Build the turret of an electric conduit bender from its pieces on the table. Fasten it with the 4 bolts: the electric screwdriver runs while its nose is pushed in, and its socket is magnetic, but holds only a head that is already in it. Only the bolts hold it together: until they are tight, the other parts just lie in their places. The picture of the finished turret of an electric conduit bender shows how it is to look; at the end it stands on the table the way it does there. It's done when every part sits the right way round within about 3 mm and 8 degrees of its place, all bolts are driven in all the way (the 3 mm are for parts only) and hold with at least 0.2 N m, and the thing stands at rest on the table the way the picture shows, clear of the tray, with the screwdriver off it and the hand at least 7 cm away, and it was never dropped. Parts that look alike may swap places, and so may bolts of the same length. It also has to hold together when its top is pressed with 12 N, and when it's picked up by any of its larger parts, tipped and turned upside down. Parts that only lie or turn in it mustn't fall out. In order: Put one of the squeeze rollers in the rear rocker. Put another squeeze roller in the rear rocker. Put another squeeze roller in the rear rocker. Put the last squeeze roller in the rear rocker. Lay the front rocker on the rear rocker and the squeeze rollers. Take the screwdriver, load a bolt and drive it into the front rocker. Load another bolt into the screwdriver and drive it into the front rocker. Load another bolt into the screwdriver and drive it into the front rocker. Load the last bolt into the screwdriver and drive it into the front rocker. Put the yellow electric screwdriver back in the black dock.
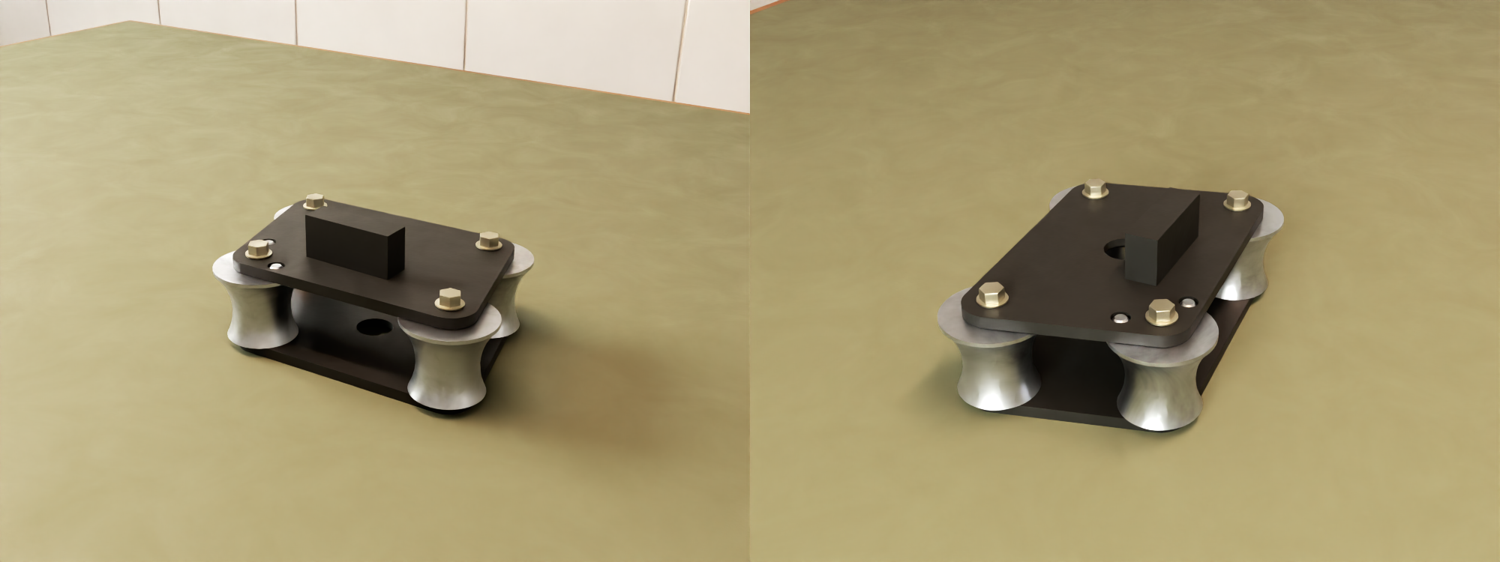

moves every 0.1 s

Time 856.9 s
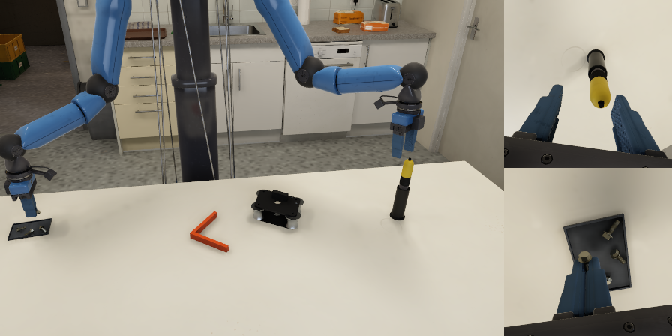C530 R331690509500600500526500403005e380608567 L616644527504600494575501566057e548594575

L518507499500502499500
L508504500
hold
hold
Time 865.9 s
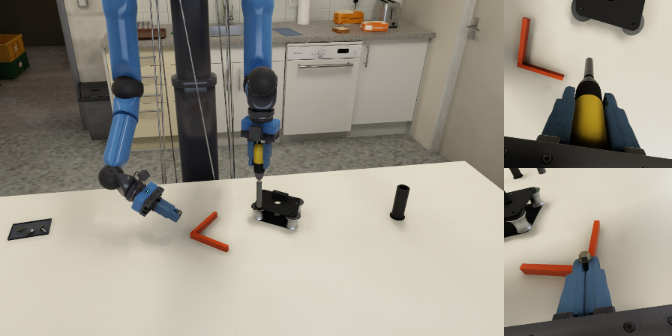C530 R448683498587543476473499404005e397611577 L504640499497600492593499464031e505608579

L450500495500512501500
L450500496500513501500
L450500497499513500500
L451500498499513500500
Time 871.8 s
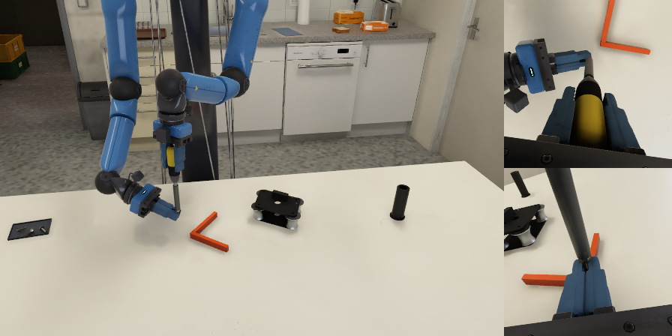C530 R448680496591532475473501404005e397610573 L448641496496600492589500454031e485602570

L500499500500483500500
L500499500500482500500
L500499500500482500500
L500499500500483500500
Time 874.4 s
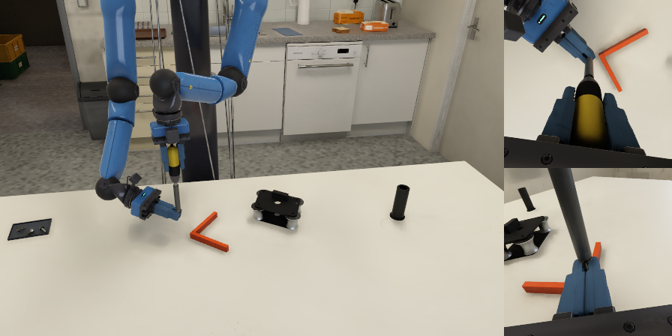C530 R449680496594522474473501404005e396609567 L448641497503600491594500535031e484602569

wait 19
R500498500500499500515
hold
hold
hold
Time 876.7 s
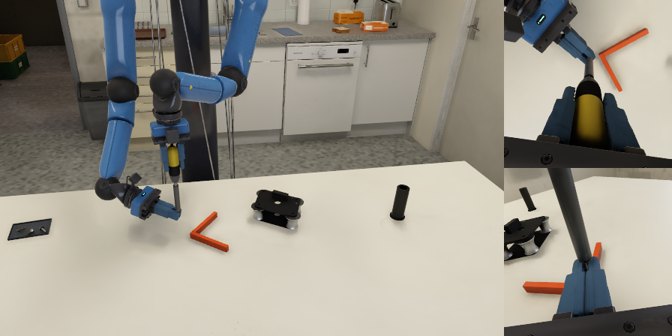C530 R449679496594522475474501404005e396609567 L448641497503600491594501535031e484602569

hold
hold
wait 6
R500500501
R494498503
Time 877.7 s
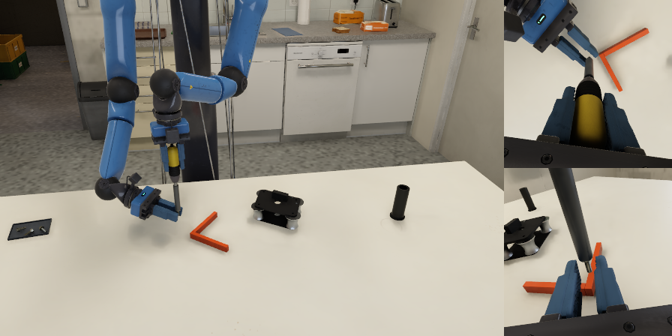C530 R448679496594522475474501403020e396609567 L448641497503600491594501535031e484602569

R485496505
R474496506499499502500
R466497508498497505506 L500499501
R463500507497493509500 L506499504
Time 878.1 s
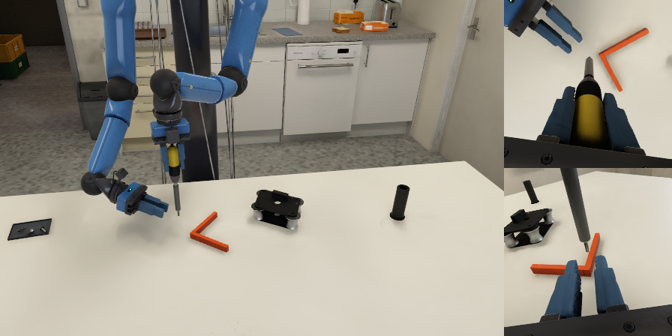C530 R436678499594527477477498403020e394610571 L448641497503600490594501535031e484602569

R463504505496491512500 L515499507
R462506504496490513500 L527499512500499500500
R462506504496490514500 L537499517499498500500
R462506504496490514500 L542499521
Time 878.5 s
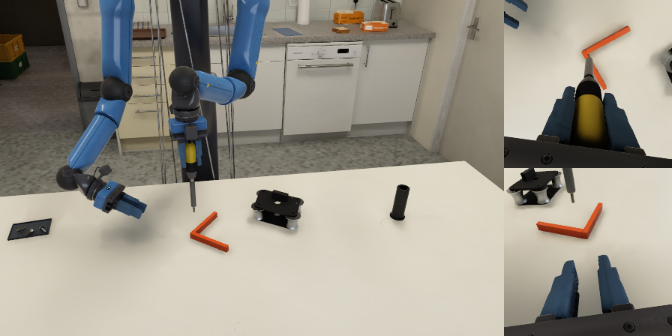C530 R419681501589544488493488401026e391610569 L461641503503599489593502537031e490606576

R461506504496489514500 L544499522499498499500
R460505503496489515500 L544499522499498499500
R459505503496490515500 L544499521499498500500
R459506503496490514500 L544499521499498500500
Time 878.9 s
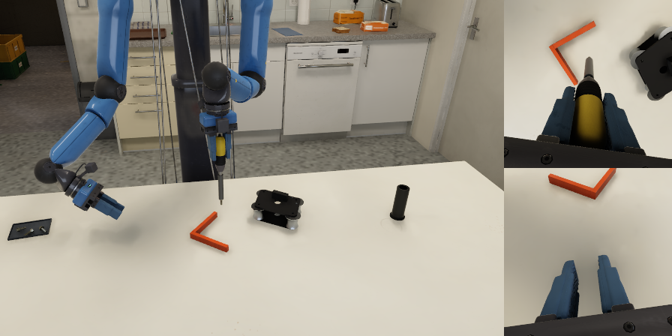C530 R401683502579561498511482402026e387608566 L481640513503599488592503540031e499610590

R460506503496489514500 L544500521499499499500
R460505503496489514500 L544499521499499499500
R460505503495490514500 L544499522499498500500
R460505502495490514500 L539504518500498500500
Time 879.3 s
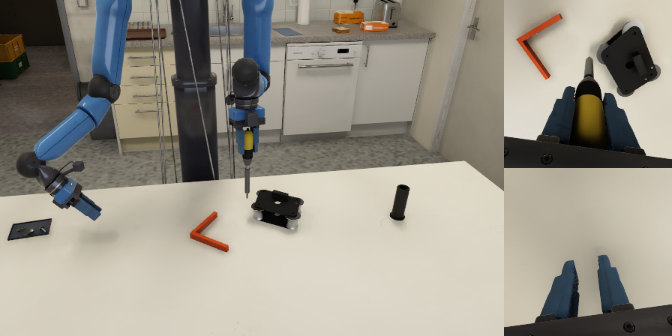C530 R383686503565576504530479407026e383607563 L500641523503599486591503542031e504612603

R459505502496489515500 L531511511502499499500
R458505502496489515500 L519515502504499499500
R458505501496490514500 L507515496505500499500
R458505501496490514500 L501509496
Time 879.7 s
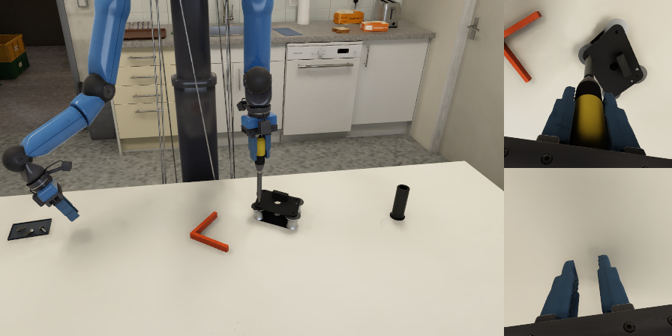C530 R364688504546589507548482414026e380606561 L507647524504600492591500542031e504612605

R459505501496490514500 L499503498501500500500
R459504502496490514500
R458504502496490514500
R458504502495490514500
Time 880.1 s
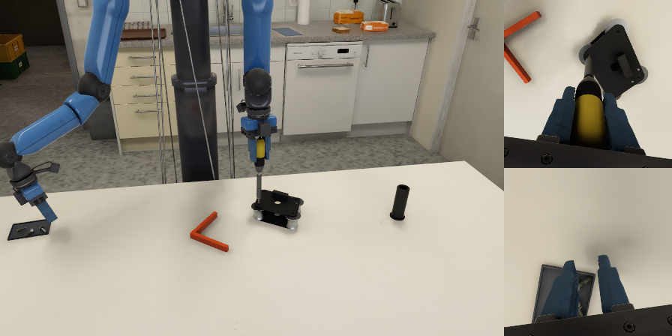C530 R346690504525596506564488424026e377605560 L507647524504600492591500542031e504612604

R459503502495490514500
R460503502496490514500 L500499500
R463503501496491513500
R471503500497493511500
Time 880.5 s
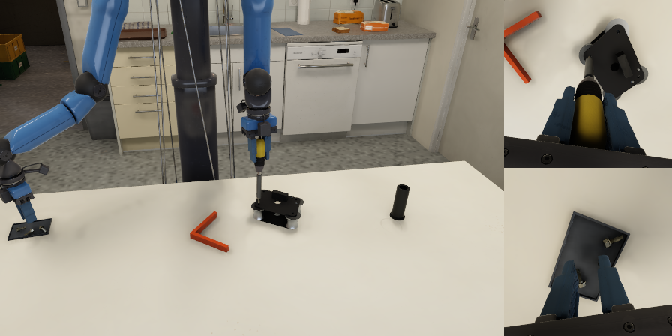C530 R329692505506600502576497435026e375604560 L507647523504600492591500542031e504612604

R480501500498495508500
R489500500499497504500
hold
hold
hold
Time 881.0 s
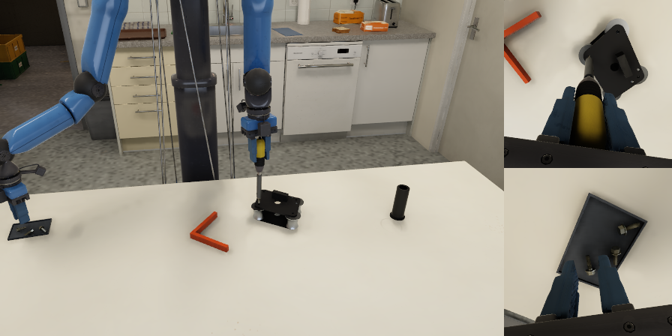C530 R325692505500600501578500437026e374604560 L507647524504600492591500542031e504612604

hold
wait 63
R500501501500500500487
R500506501 L500500501
R500511500 L500502501
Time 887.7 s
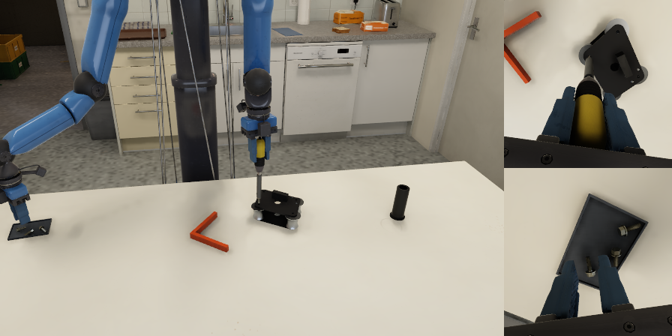C530 R325693505500600501578500437026e374604560 L507647524504600492591500542031e504612604

R500512500500499500500 L500503501
R500510500 L499503500
R500508500 L499503500
R500506500 L500502501
